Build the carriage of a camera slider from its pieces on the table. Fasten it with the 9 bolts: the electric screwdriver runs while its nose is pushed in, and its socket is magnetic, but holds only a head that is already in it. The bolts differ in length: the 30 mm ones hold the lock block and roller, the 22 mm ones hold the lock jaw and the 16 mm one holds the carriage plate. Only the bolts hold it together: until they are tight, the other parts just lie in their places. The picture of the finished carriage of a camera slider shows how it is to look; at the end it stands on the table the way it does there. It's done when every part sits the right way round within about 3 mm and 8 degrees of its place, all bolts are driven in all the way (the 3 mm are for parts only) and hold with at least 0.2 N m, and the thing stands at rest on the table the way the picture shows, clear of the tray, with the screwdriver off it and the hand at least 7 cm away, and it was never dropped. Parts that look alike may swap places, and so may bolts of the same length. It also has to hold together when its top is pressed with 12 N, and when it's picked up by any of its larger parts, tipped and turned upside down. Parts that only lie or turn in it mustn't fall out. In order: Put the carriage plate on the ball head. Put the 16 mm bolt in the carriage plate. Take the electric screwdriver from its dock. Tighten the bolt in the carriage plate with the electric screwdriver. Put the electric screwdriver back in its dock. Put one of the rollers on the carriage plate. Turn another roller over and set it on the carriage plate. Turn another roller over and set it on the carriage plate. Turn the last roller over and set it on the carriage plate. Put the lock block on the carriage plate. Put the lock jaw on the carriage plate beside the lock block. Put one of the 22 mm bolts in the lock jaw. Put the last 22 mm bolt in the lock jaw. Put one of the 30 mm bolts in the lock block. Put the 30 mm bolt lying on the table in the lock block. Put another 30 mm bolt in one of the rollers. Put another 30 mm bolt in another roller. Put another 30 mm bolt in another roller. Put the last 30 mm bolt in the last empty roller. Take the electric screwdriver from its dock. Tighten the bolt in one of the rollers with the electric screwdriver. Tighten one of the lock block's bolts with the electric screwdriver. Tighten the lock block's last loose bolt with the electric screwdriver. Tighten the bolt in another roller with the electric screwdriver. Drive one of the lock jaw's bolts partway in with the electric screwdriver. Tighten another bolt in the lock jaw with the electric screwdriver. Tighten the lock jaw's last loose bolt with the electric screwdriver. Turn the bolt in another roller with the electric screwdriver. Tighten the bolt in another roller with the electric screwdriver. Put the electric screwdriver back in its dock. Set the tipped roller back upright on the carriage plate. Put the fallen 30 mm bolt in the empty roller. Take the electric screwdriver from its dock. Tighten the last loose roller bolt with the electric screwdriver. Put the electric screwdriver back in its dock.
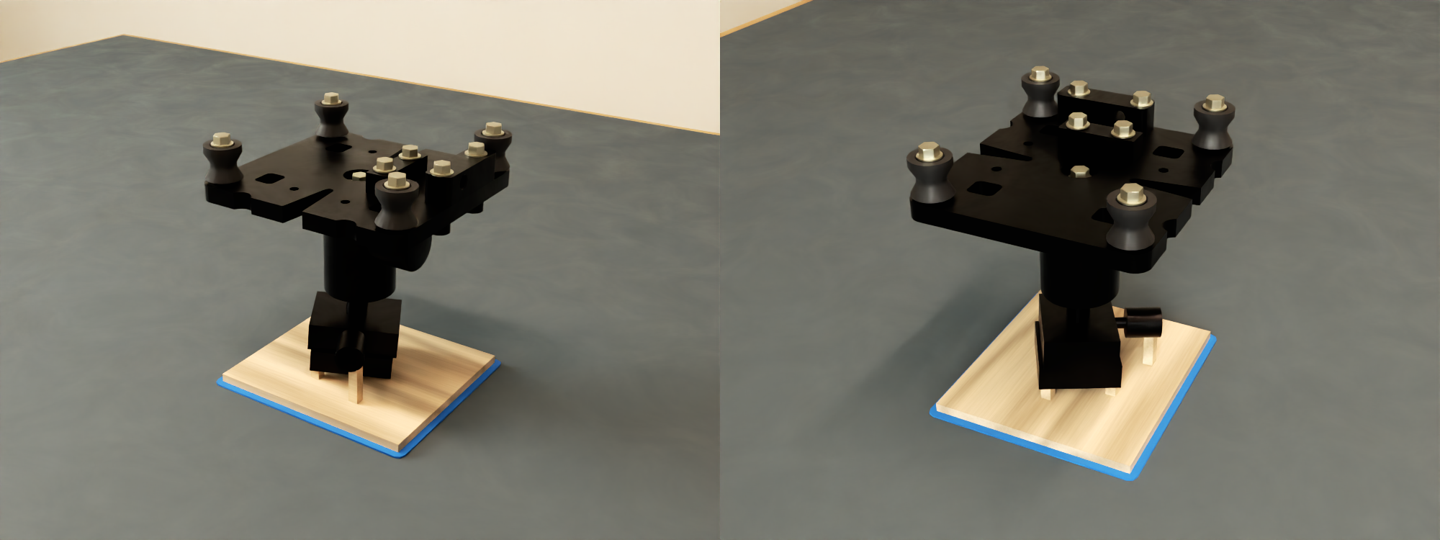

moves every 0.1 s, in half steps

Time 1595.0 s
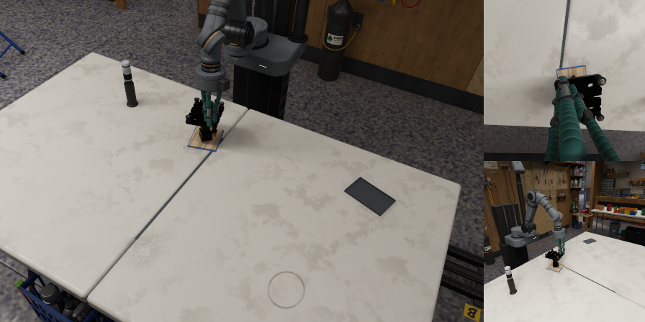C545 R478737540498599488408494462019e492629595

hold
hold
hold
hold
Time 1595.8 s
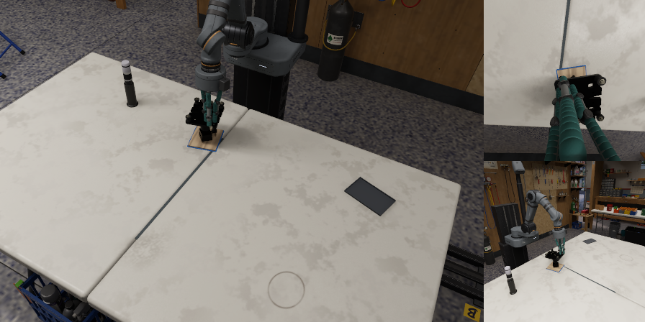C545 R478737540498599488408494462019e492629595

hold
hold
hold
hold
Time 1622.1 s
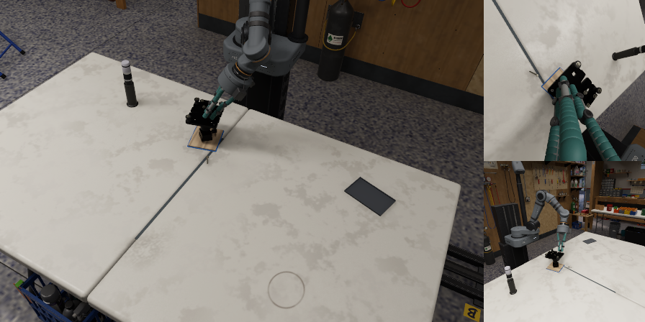C545 R477731542445583500418446520019e518631586

R509498494480540551500
R510498492475540555500
R511498493471536557500
R511500493468532558500
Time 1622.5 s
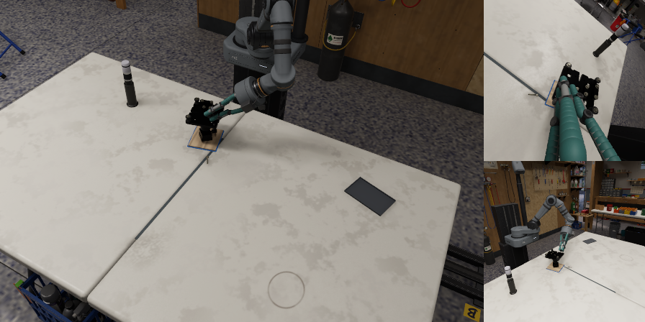C545 R479730540419557509454427551019e532642571

R513498494467528557500
R512498496467524557500
R512498496467520557500
R510496495466514554500
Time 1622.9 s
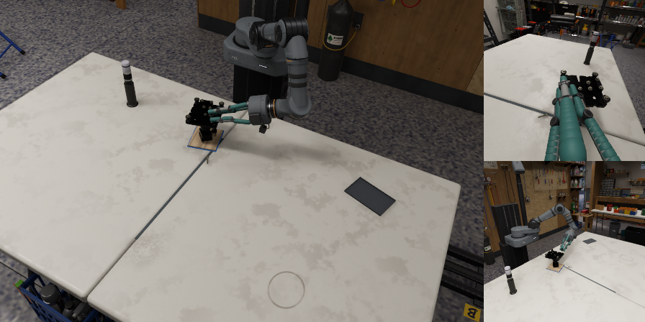C545 R481730539404523516496432574019e544663558

R510496495469510549500
R508502498477508540500
R506514499485506528500
R503524499490502515500
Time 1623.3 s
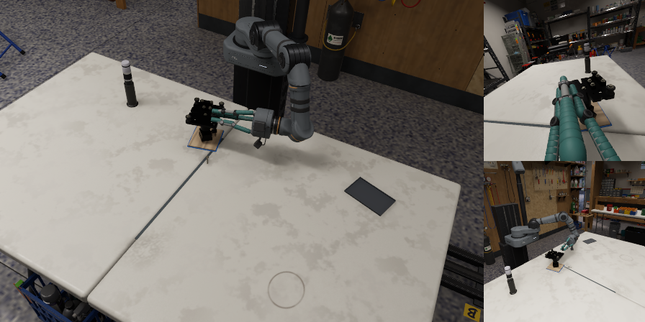C545 R483730539402498521519449584019e547681552

R502530501496500507500
R501524503
R499514502
hold
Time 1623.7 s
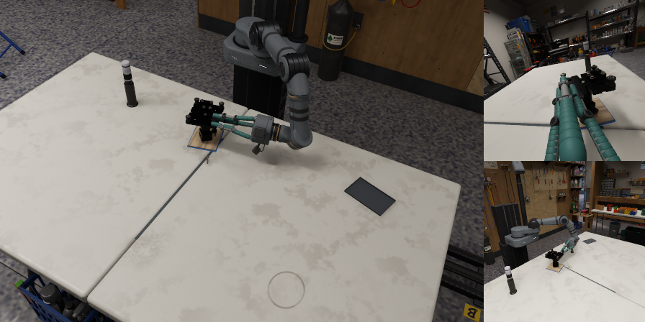C545 R483735539402495521521452585019e547687551

R500500500
hold
hold
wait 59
R500504500
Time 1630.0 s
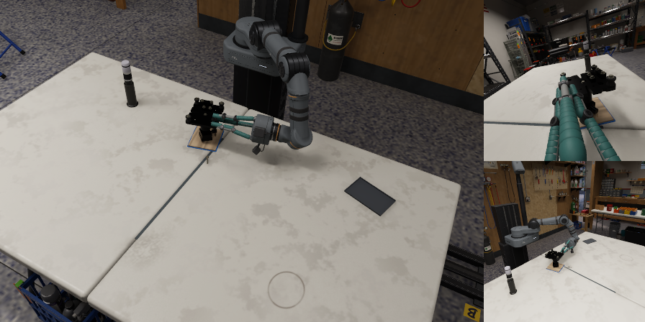C545 R483735539402496521520451585019e547687551

R498506499499500497500
R498506499
R500504500
R500504500
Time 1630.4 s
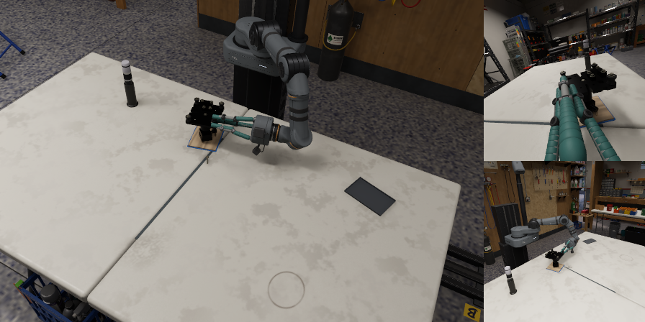C545 R483736539402497521520451585019e547687551

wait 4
R501502498
hold
R500500500
hold
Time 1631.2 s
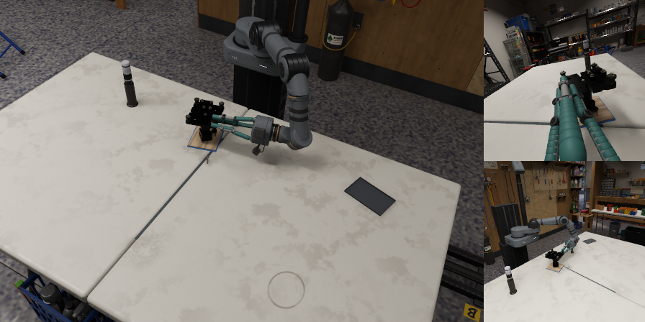C545 R483736539402497521520452585019e547688551

R500502500
hold
hold
hold
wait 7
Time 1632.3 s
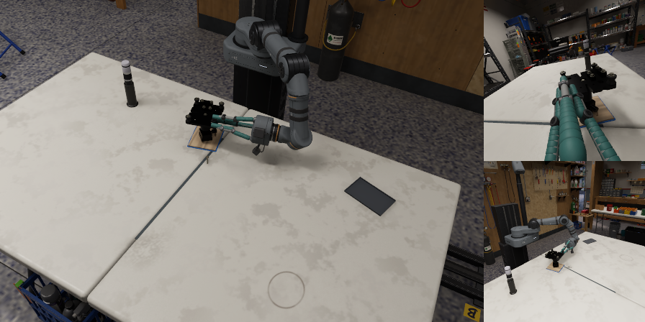C545 R483736539402497521520452585019e547688551

Re489502498
hold
hold
hold
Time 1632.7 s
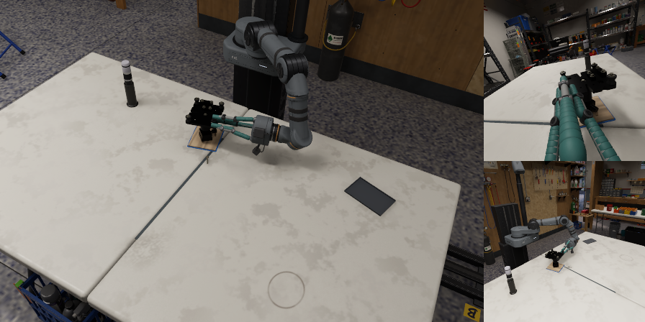C545 R483736539402496521520452585019e546688551

hold
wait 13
R501500498
hold
R501502498
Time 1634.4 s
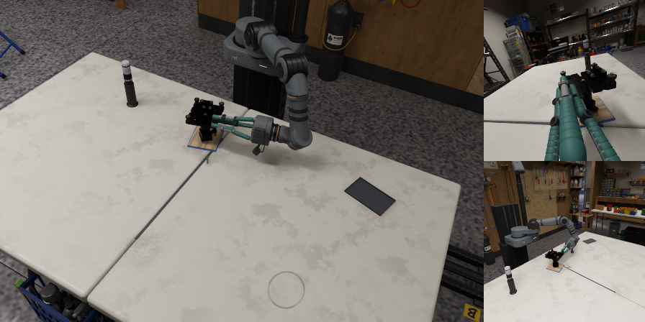C545 R483736539402497521520451585019e545688551

hold
hold
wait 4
R501500498
hold
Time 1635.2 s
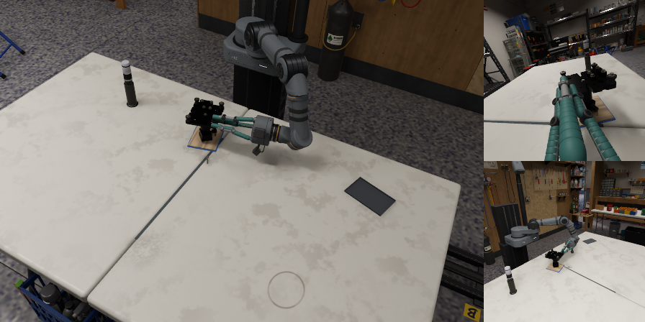C545 R483736538402497521520451585019e545688551

R503502499
R502502501
R500502500
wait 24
R497502501
hold
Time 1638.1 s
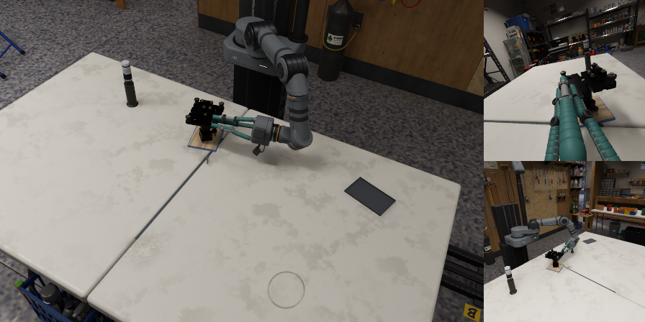C545 R483736538402497521520452585019e546688551

R496500502
R497502501
hold
hold
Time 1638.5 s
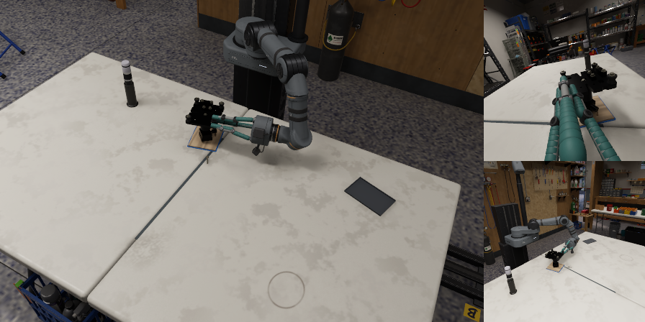C545 R483736539402497521520451585019e545688551

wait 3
R502502501
R499502502
hold
hold
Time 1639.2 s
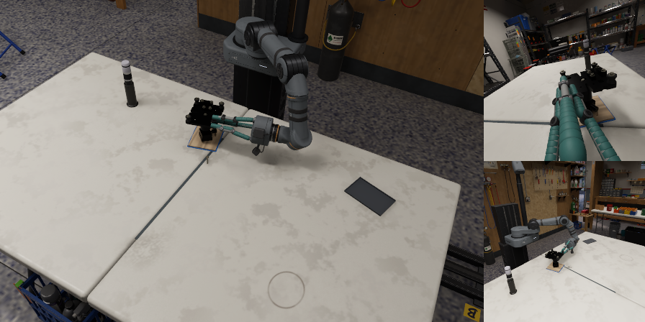C545 R483737539402497521520452585019e545688551

R500502500
R501502498
hold
hold
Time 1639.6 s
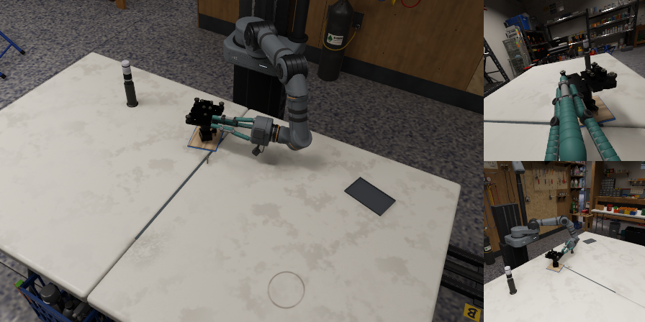C545 R483737539402497521520451585019e545688550

R500502500
hold
hold
Re489506503
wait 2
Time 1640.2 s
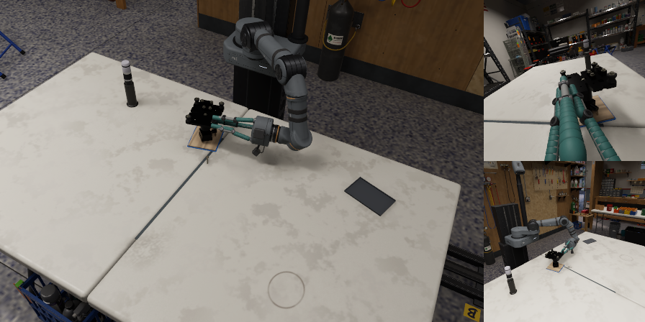C545 R483737539402496521520451585019e544689551

hold
hold
hold
hold
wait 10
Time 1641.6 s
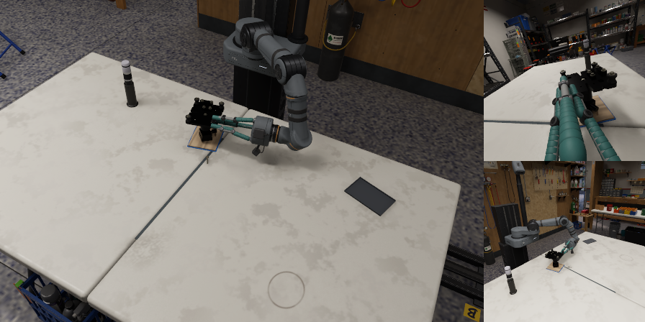C545 R483737539402497521520452585019e544689551

R500500500500500500514
R500498500500500500512
hold
R499498502
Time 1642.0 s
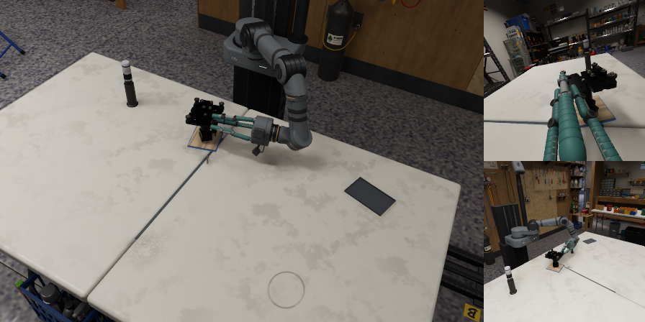C545 R483737539402496521520452585031e544689551

hold
hold
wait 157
R503500499
R514500497
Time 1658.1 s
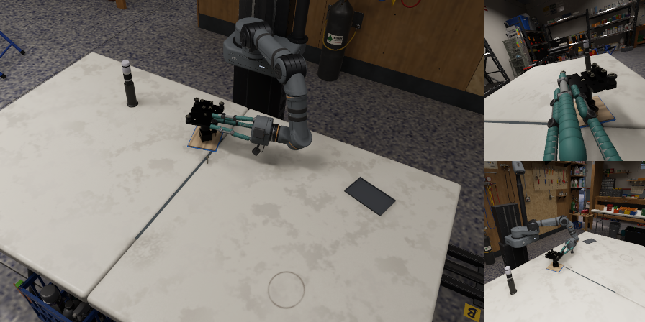C545 R483736539402496521520451585031e544688551

R529498495
R535498486
R530498474
R520496456
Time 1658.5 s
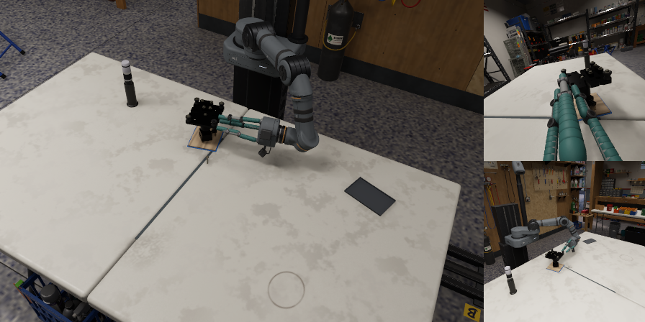C545 R489736536402497521520452585031e548691552

R515494439498500499503
R507498440491502492503
R500504451484504485497
R491512473473508476500
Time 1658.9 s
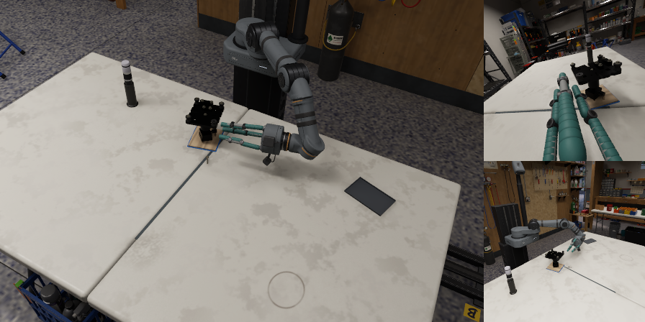C545 R491736524403504524520456588033e547697551

R485520493463510469493
R479524503457512463500
R477526507456516461500
R479526508459520460500
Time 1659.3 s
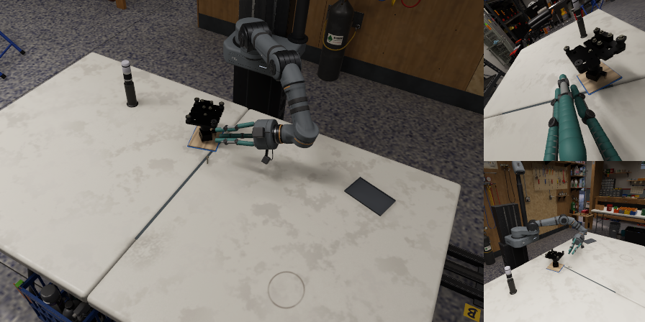C545 R487741524410535527520478595027e537683550

R482524505459524460497
R482524505461528461500
R482524505463530460500
R482524505464532459500
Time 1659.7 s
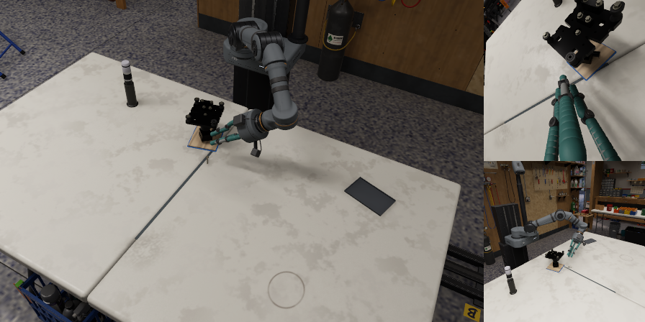C545 R483746525430566528535498593024e522669554

R483524504466534460500
R484524507471536460500
R485524505473536460503
R485522505476538459503
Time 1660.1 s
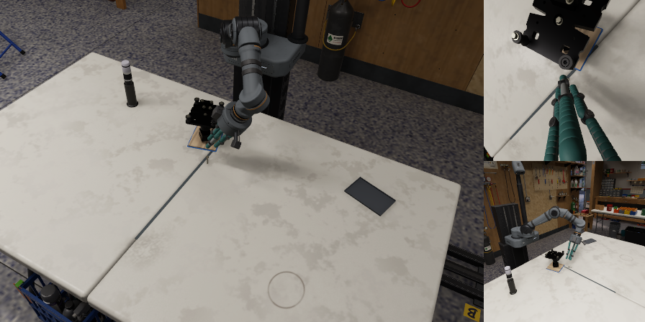C545 R480751526459588524559505581024e504660560

R482520505478538460503
R482516505483536463495
R485514505487532468500
R488514504490524475500
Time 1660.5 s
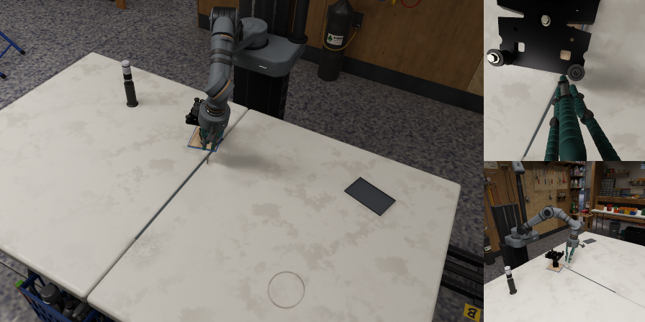C545 R476755527489598519578497562022e487656566

R492514505493516481500
R495518504495510490500
R498524503
R501518503
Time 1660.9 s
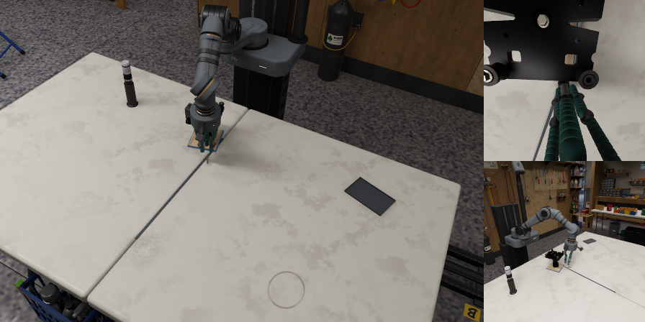C545 R475759528499599515583492555022e481657567

hold
hold
hold
R500500500
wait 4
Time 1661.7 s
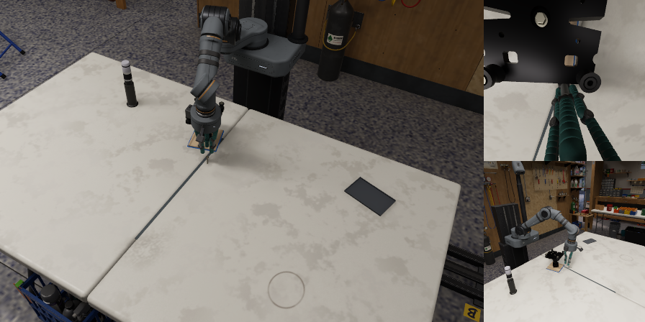C545 R475760528499599515583492555022e481657567

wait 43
R500504500
R499508502
R499512502
R499512502
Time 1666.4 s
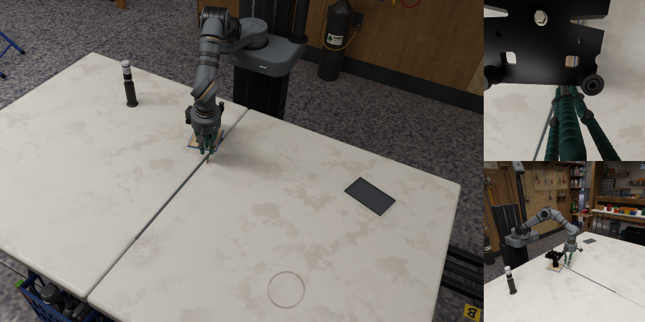C545 R475761528499599515583492555022e481658567

R502512501
R502510501
R501510503
R499512502
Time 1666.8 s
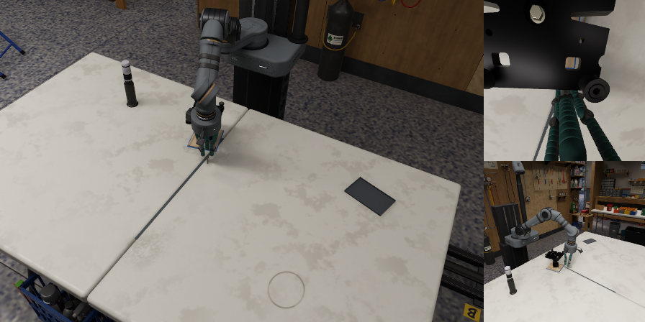C545 R475764529499599515583492556022e481659567

R499512502
R500510500
R502510501
R501512503
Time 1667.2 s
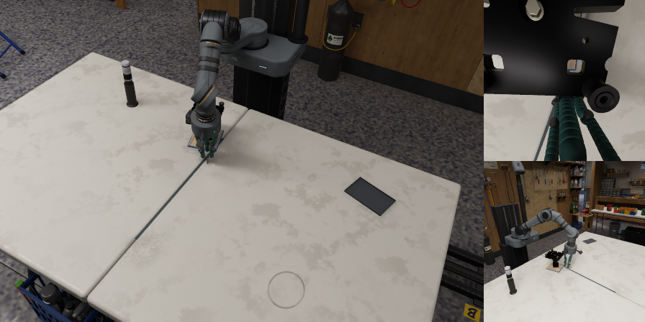C545 R475766529499599515583492555022e481660566

R499512502
R499510502
R500506500
hold
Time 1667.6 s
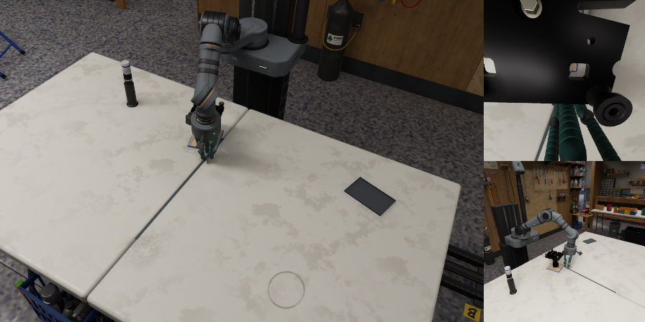C545 R475768529499599515583492555022e481661566

hold
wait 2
R500500500500502500478
hold
hold
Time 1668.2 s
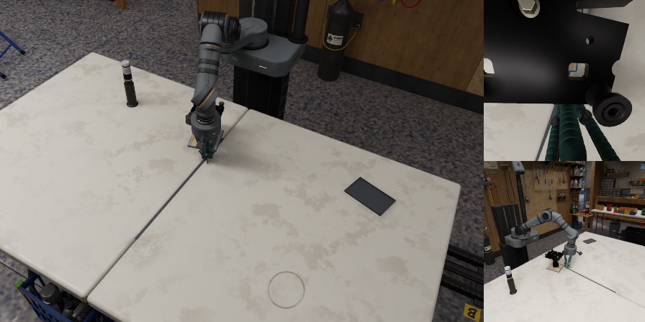C545 R475768529499599515583492555014e481661565

hold
hold
hold
hold
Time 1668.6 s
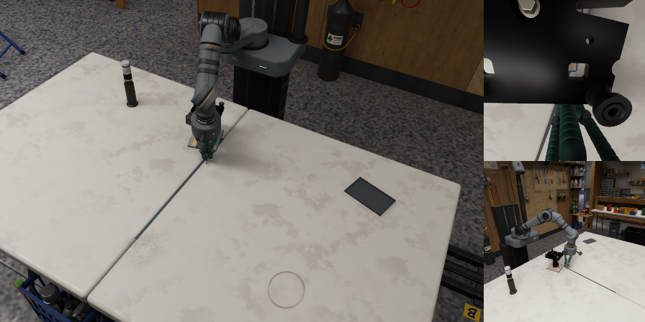C545 R475768529499599515583492555013e481661565

hold
hold
hold
hold
hold
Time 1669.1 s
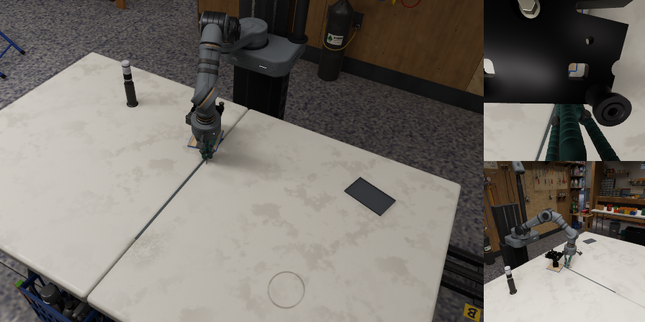C545 R475768529499599515583492555013e481661566

hold
hold
hold
hold
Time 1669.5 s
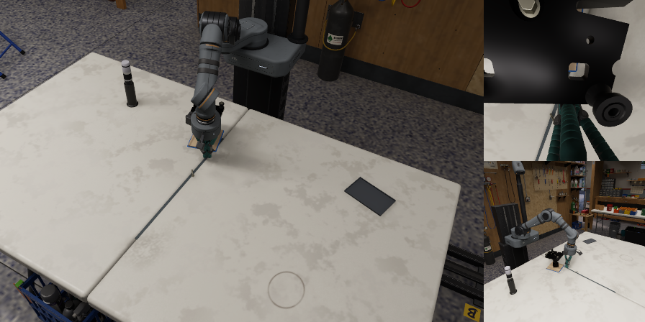C545 R475768529499599515583492555002e481661565

hold
hold
hold
hold
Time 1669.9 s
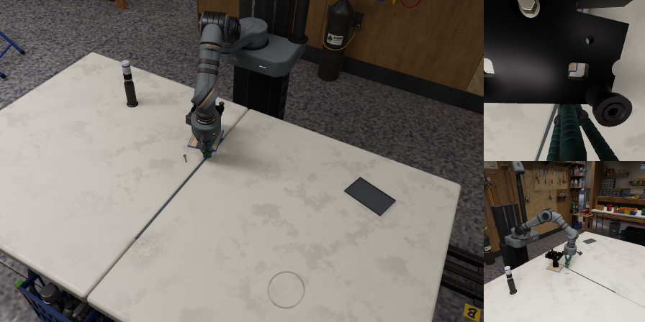C545 R475768529499599515583492555002e481661565

hold
hold
hold
hold
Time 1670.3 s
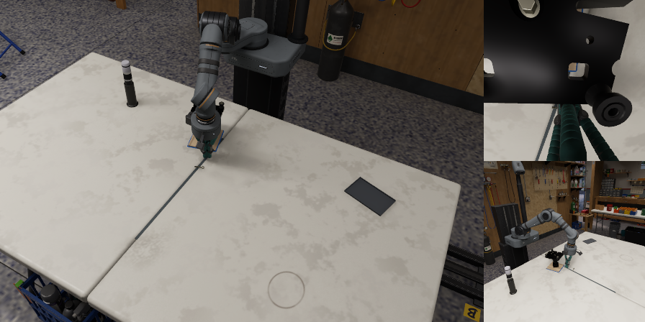C545 R475768529499599515583492555002e481661565

hold
hold
hold
hold
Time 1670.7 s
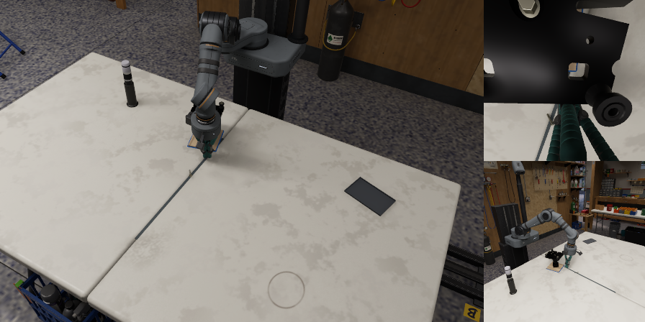C545 R475768529499599515583492555002e481661565

hold
hold
hold
hold
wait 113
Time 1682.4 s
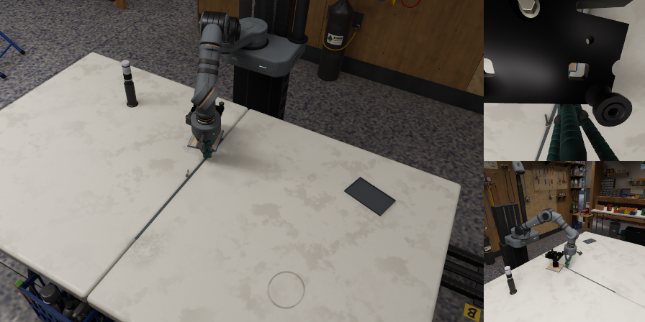C545 R475768529499599515583492555002e481661565

R500500500500500500515
R499488494500500500504
R497472486
R494464472500496500500
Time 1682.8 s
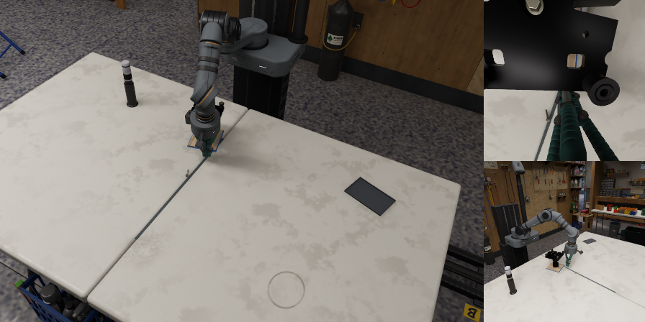C545 R475764527499599515583492555003e481660566

R491464461501492498505
R490474463499480497500
R490488475498466496505
R491494485496450495500
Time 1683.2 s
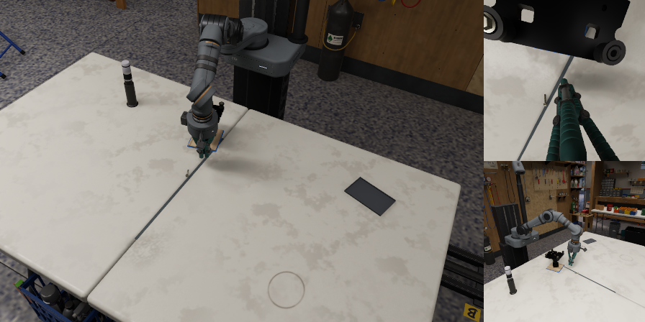C545 R473760521499599514571491570007e481662563

R490496486495440492503
R488498485494434491500
R486498484494428491500
R487496483495424492503
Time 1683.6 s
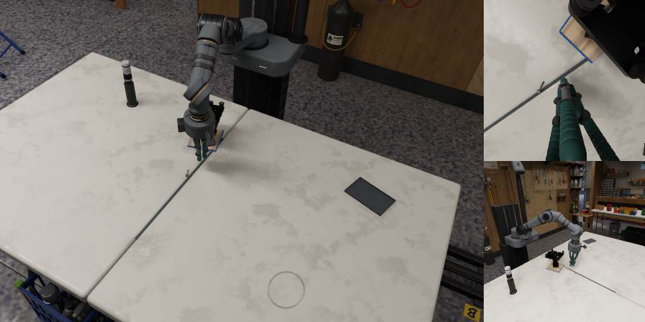C545 R470759517499600510527491596012e480662564

R488496481494422494506
R488498481494422494500
R486498484494422494500
R486498484493422496500
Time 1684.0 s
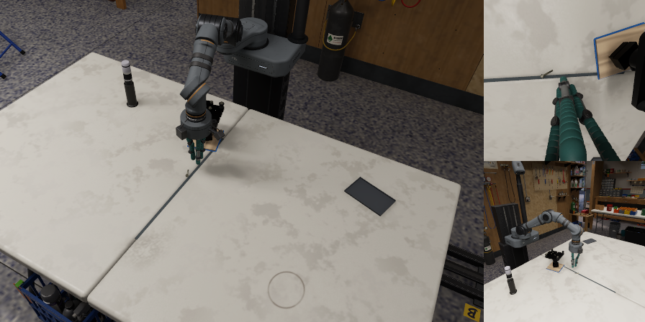C545 R467758514498600505469495595017e478663564

R488498485492422497504
R488498485494422498500
R485496483496422500500
R485496483496422500500
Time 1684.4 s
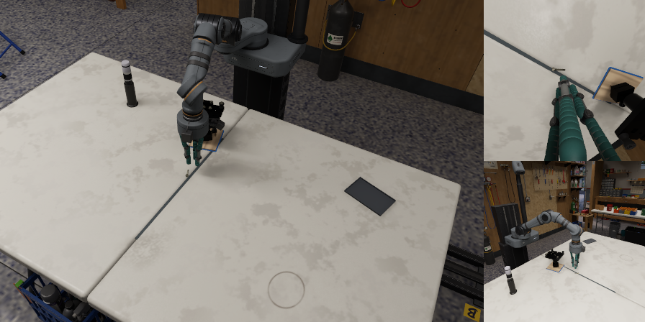C545 R465758510498600500422498562021e477663564

R486498484494422501500e483506508
R486498484493422503500
R485496483493422503504
R487498483493426503500
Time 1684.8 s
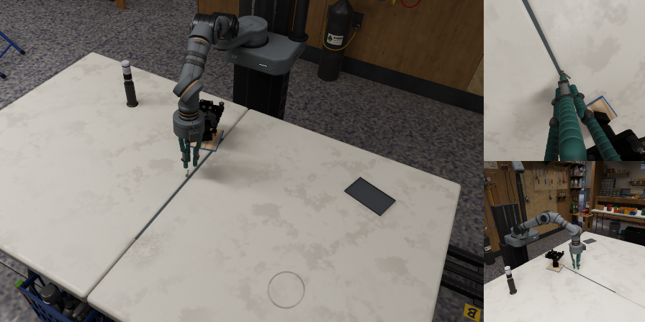C545 R462757507497600495401498516023e474664566

R489496484493432503500
R489496488495440504500
R490498489495448504497
R492500490498458503500
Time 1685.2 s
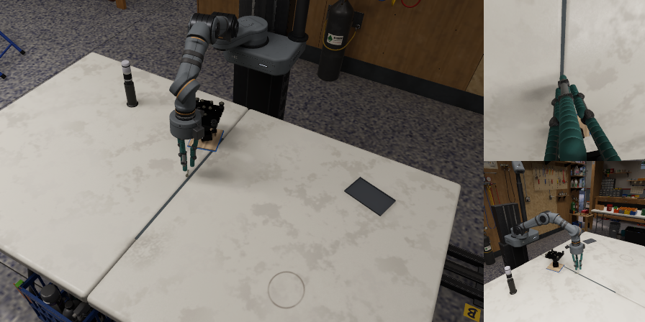C545 R459757504498599490406494467021e472664566

R495502492499468502500
R499510494499482502500
R499520497499492502500
R500520500500498500500
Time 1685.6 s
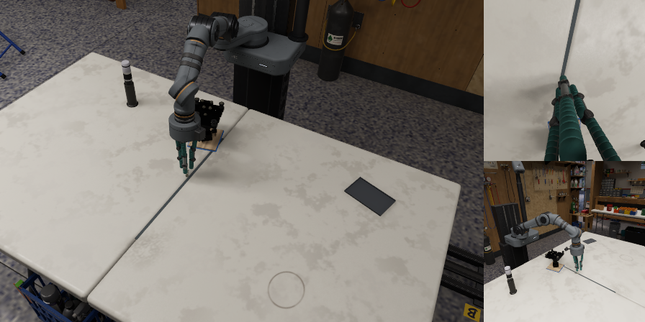C545 R459759503498599489411493455022e472666566

hold
hold
hold
hold
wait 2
